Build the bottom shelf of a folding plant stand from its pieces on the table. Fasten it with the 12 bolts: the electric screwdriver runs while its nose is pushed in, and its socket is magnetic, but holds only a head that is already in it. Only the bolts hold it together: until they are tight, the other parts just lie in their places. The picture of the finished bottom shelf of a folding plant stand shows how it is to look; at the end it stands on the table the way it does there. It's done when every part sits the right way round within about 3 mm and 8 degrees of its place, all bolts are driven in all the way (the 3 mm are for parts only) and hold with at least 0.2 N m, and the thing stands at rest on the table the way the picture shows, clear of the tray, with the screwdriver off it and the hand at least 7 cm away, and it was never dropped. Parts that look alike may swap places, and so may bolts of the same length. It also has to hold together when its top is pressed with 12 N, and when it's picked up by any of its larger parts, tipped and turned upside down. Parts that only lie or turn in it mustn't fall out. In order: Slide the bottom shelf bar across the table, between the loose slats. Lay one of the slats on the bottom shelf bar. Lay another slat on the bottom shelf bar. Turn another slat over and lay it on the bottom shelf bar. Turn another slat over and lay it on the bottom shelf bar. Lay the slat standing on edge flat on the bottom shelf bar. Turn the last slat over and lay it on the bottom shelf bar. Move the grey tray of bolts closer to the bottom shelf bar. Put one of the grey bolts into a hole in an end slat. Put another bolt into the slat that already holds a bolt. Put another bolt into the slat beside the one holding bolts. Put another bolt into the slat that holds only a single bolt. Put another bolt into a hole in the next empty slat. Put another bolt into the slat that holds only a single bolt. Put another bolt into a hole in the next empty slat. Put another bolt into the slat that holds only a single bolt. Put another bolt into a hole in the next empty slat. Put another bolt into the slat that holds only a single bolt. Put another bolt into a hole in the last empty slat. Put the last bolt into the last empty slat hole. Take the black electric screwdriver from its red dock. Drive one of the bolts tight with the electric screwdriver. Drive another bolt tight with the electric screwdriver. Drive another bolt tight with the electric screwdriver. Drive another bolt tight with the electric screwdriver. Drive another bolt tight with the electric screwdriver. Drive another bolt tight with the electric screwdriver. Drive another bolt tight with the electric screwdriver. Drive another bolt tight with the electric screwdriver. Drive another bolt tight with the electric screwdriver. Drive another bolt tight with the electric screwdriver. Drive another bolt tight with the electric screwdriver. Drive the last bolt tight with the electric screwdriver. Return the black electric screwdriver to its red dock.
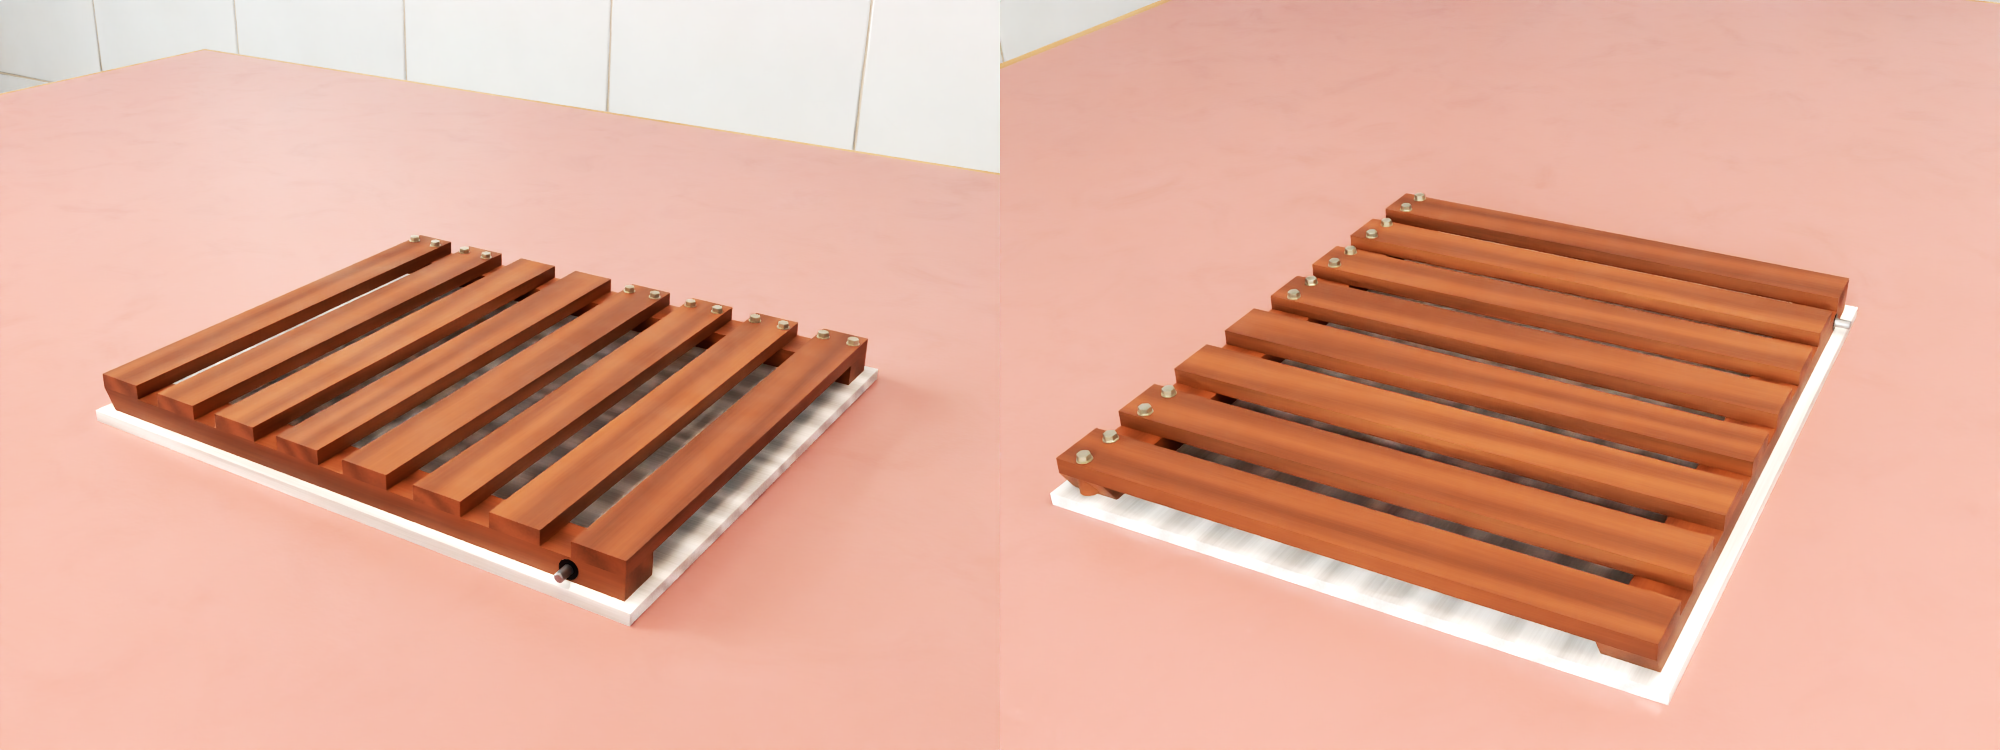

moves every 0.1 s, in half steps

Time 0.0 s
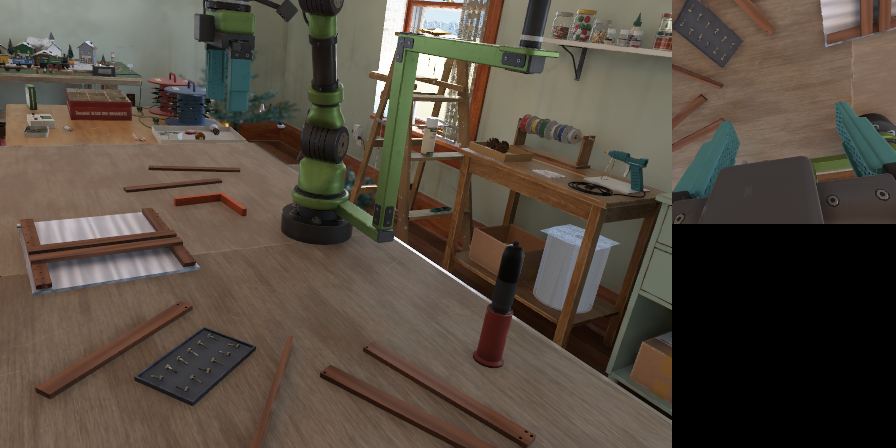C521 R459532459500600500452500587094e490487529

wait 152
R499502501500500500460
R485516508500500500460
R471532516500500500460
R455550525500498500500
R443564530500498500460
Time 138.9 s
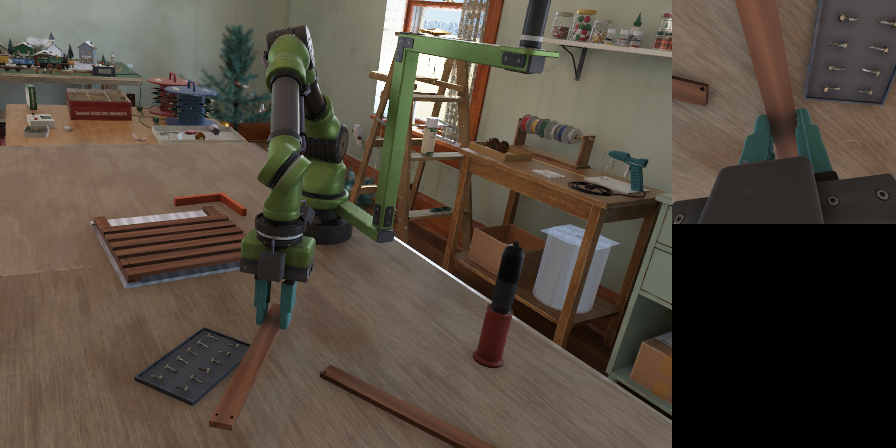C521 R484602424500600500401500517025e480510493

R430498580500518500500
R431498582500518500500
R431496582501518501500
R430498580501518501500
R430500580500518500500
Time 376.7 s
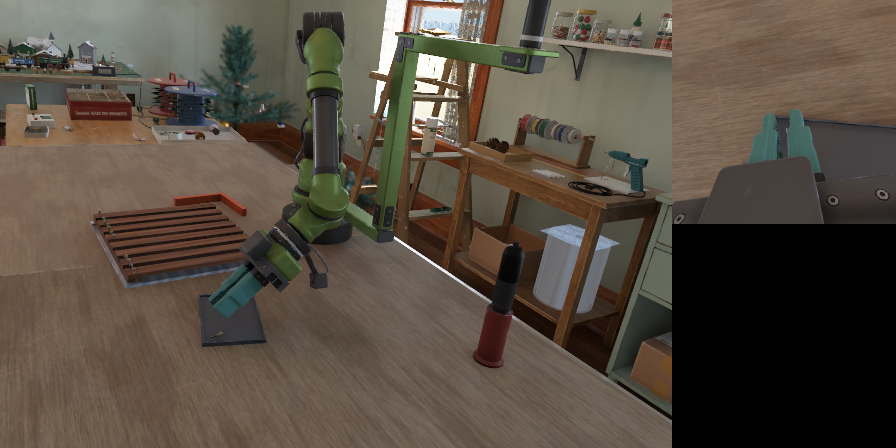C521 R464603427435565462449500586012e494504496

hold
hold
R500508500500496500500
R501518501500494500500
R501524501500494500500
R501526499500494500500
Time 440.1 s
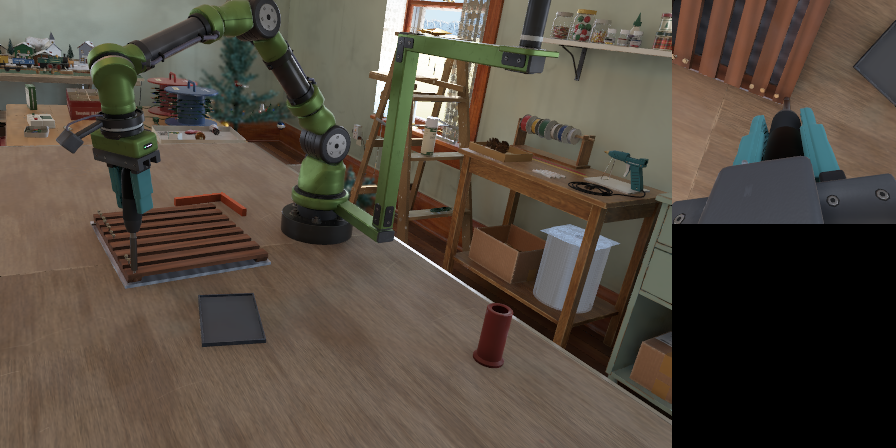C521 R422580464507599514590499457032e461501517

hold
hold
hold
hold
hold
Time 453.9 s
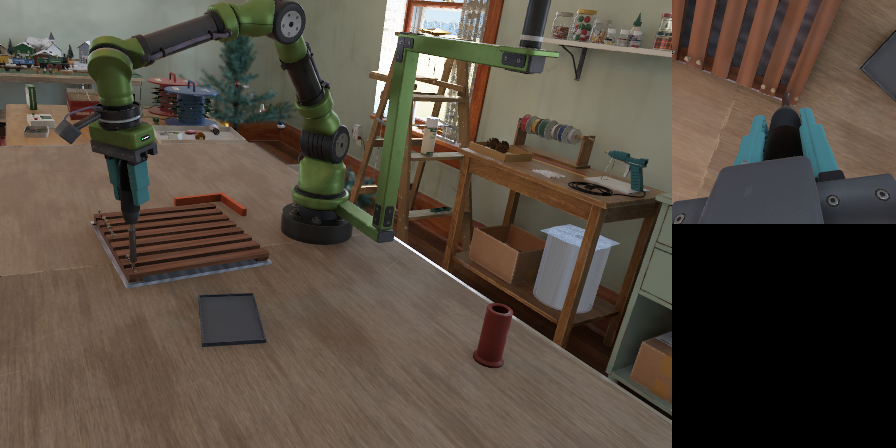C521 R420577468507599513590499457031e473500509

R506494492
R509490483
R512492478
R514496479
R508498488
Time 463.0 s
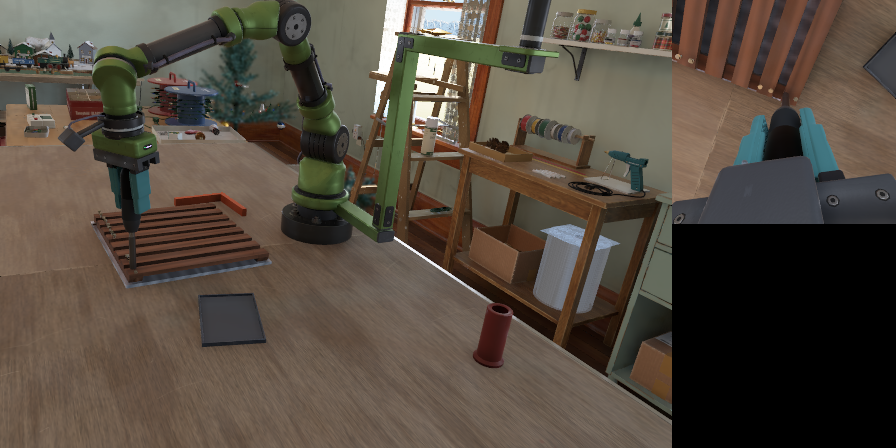C521 R420581468505599510590499457031e476500507

R501508501
hold
hold
hold
hold
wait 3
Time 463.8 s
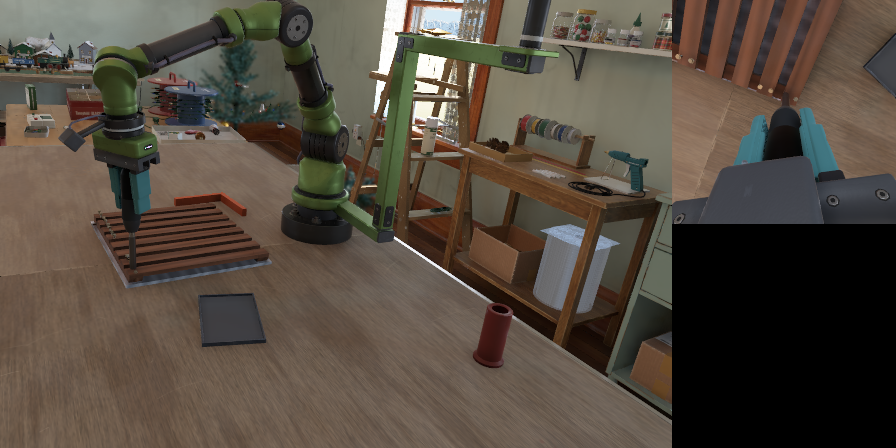C521 R420581467505599510590500457031e476500506

hold
hold
hold
hold
hold
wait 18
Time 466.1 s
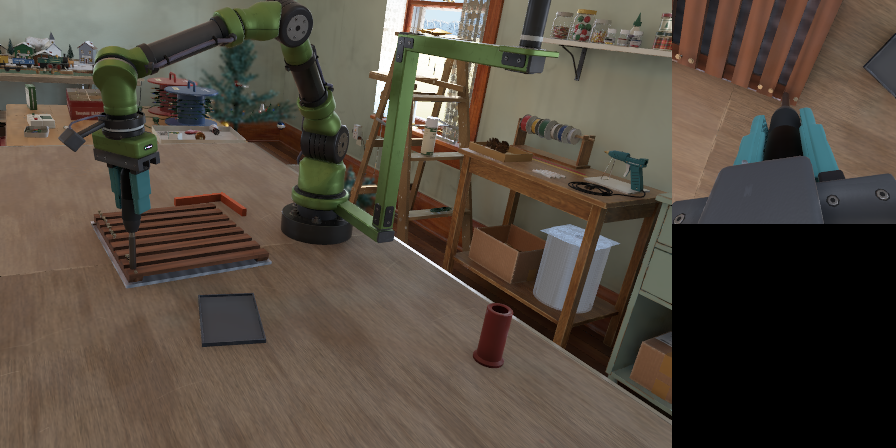C521 R420581467505599510590500457031e476500506

hold
hold
hold
R500506500501498501500
R501502499501494501500
R501496499500494500500
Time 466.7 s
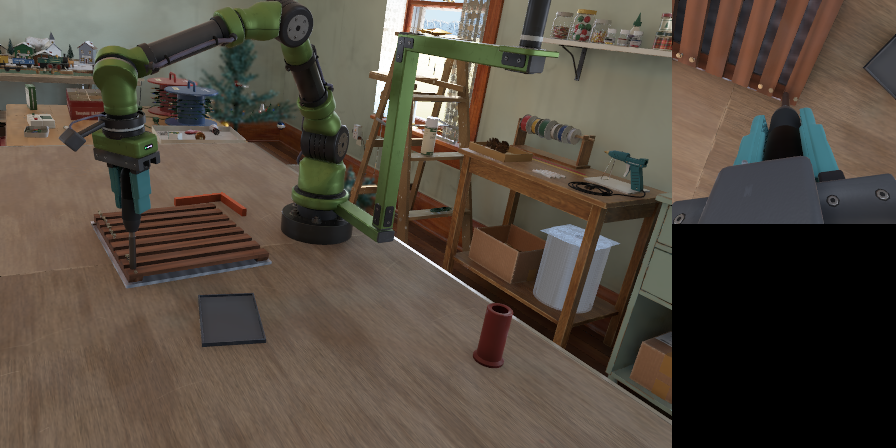C521 R420581467505599511591500459031e477500506

R501490499500496500500
R498486504500500500500
R495478510500506500500
R489484515
R486492518500504500500
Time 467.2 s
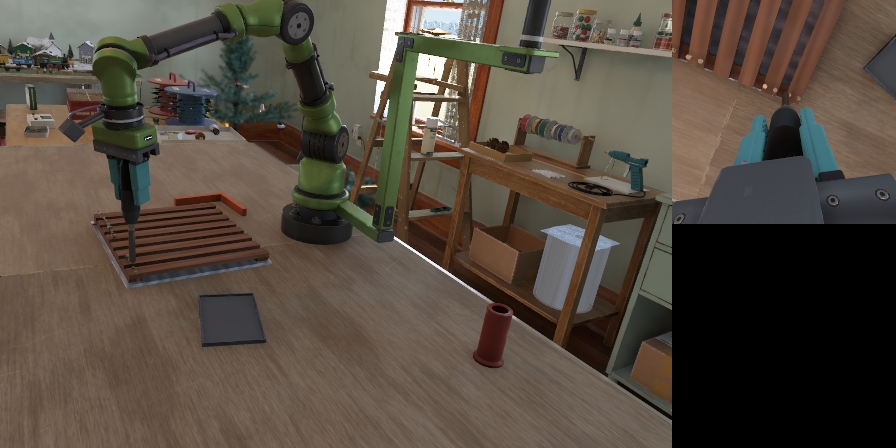C521 R419578469505599511591500458031e477499507

R488498516
R492500512
R494500508
hold
hold
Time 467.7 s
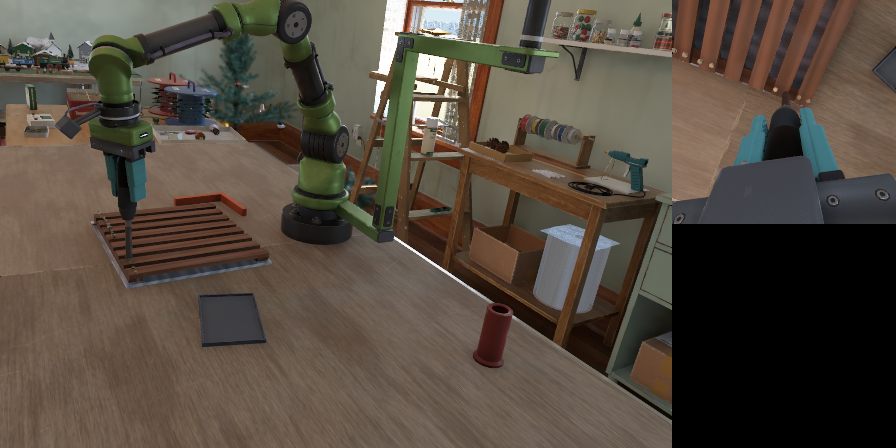C521 R417578472505599511590500457031e476499508

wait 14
R501498501
R503498503
R503500503
R501504501
R500504500
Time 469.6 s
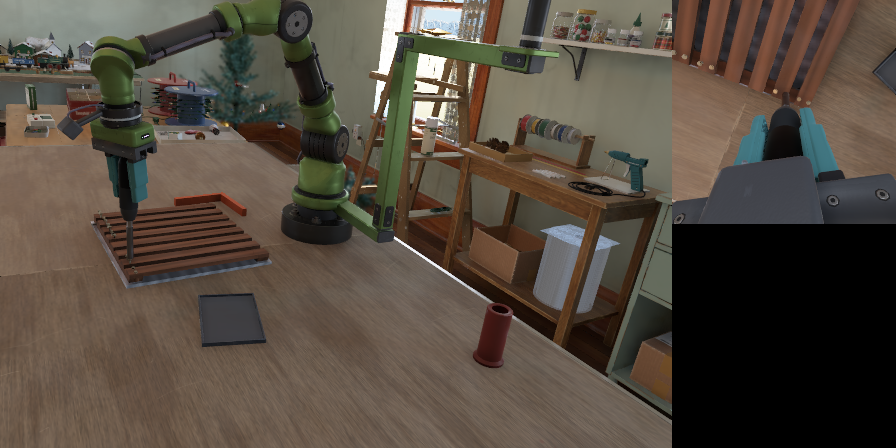C521 R417578473505599511590501457031e476499508

R500504500
hold
R499504501
hold
R500506500
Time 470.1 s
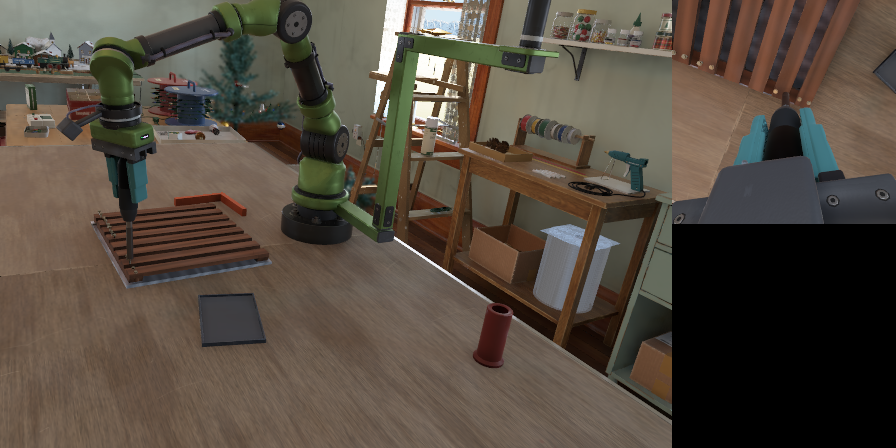C521 R417578473505599511590500457031e476499508

R500508500
R500510500
R500510500
R500512500
hold
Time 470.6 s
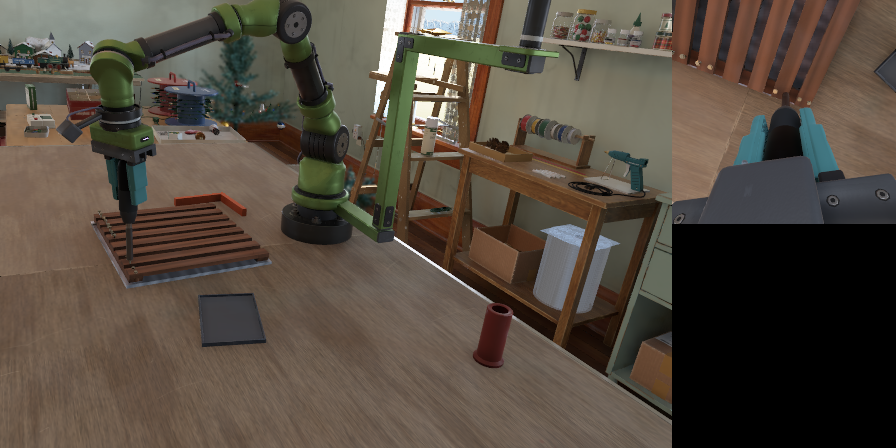C521 R417579473505599511590500457031e476499508

hold
R499506501500500500500
hold
hold
hold
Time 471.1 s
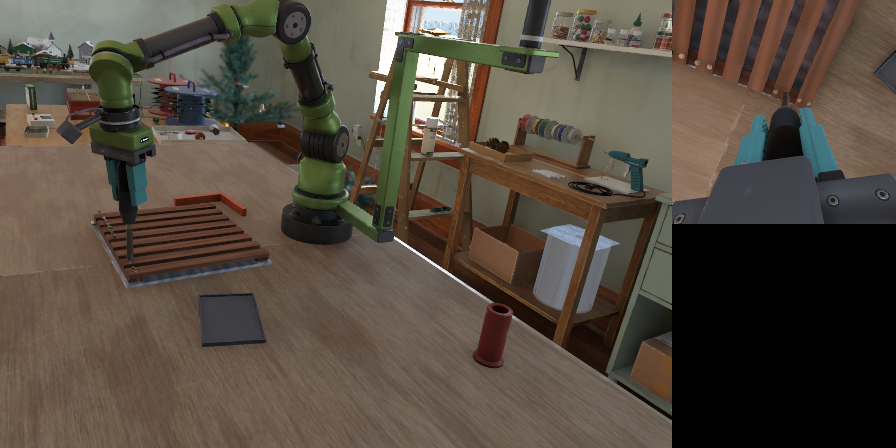C521 R417580473505599511590500457031e475499508

hold
hold
hold
hold
hold
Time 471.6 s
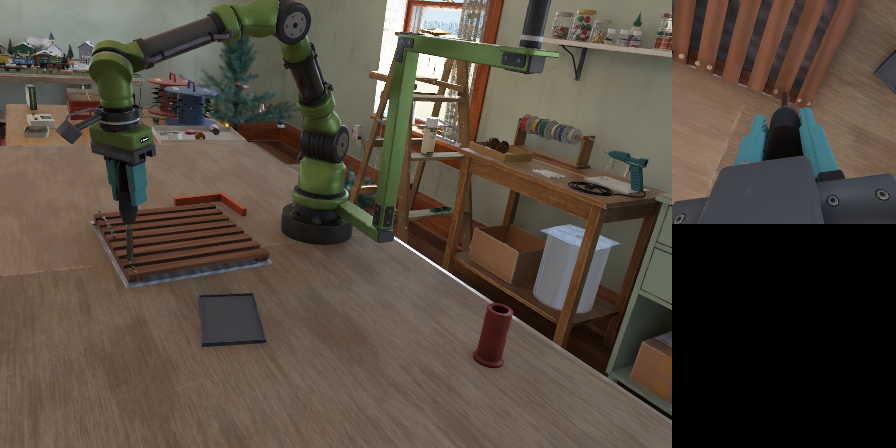C521 R417580473505599511590500457031e475499508

hold
hold
hold
hold
hold
R501508501
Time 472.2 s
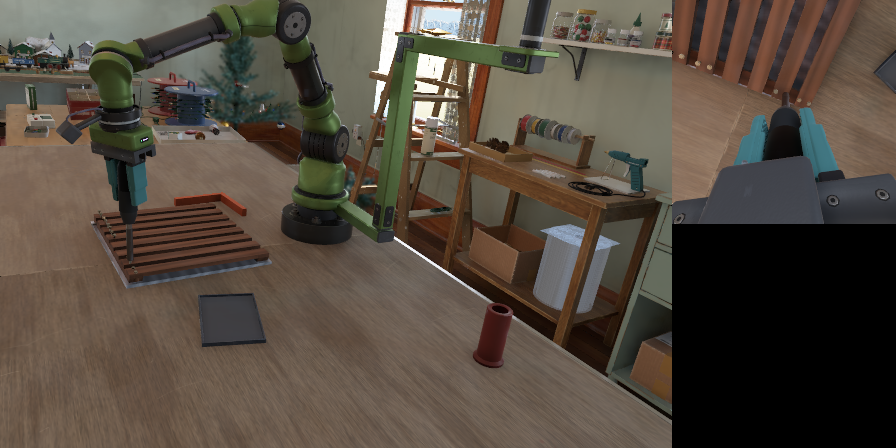C521 R417580473505599511590500457031e475499508

hold
hold
hold
R500508500
hold
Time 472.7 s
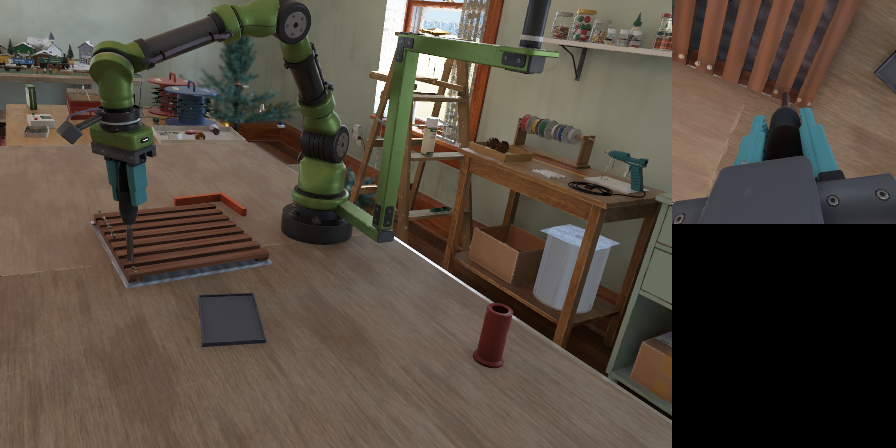C521 R417580473505599511590500457031e476499508

hold
R501508499
hold
hold
R501510501
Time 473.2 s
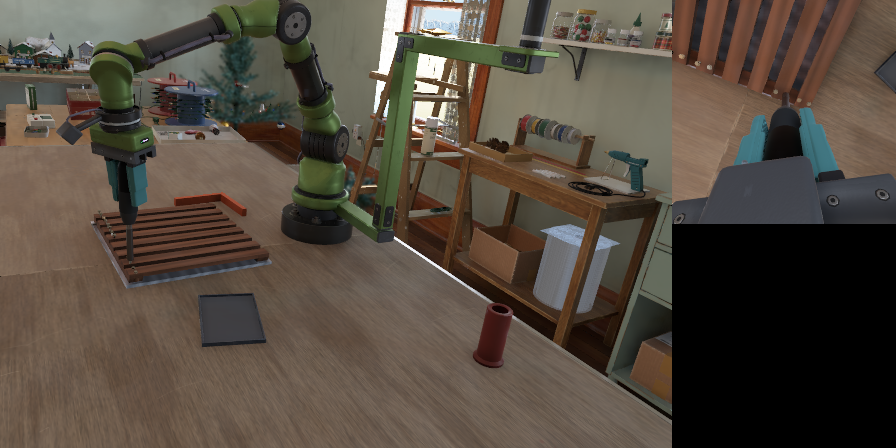C521 R417580472505599511590500457031e476499508

hold
hold
hold
hold
hold
hold
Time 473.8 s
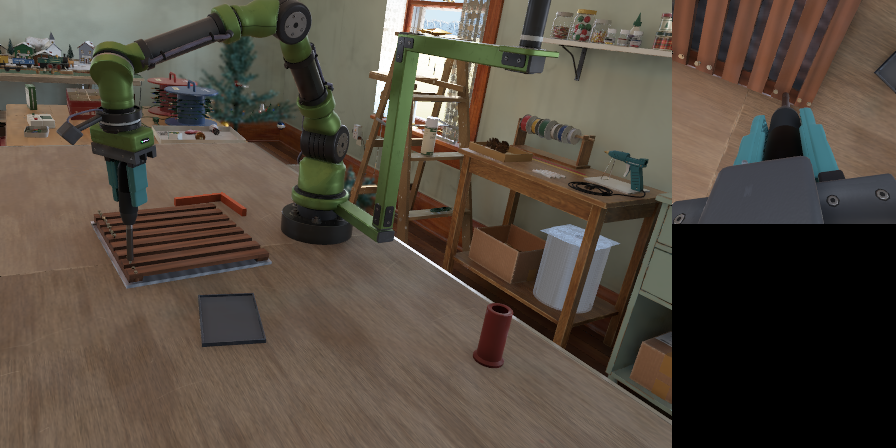C521 R417580473505599511590500457031e476499508

R500510500
hold
hold
hold
R503512500
